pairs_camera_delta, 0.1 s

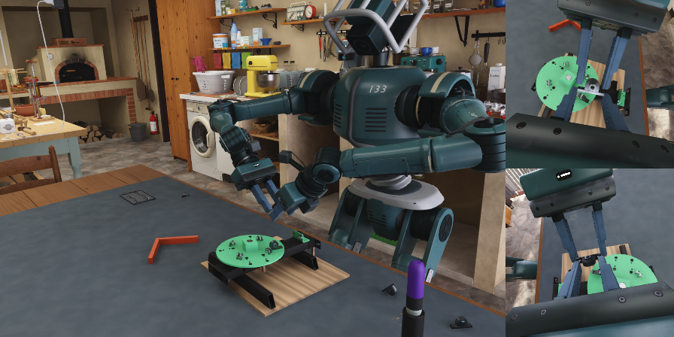R 51 91 1062, 50 80 -33, -77 23 -59, 30. L 73 107 1042, -41 55 73, 78 -21 59, 43. Base. Camera 584, -5 -96 -28

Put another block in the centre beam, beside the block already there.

R: position x=+2 y=+2 z=-1 rotation rx=-0.1 ry=+0.0 rz=+0.0 | L: position x=+0 y=+0 z=+0 grip=-10 | base forward=+0 left=+0 turn_left=+0.0
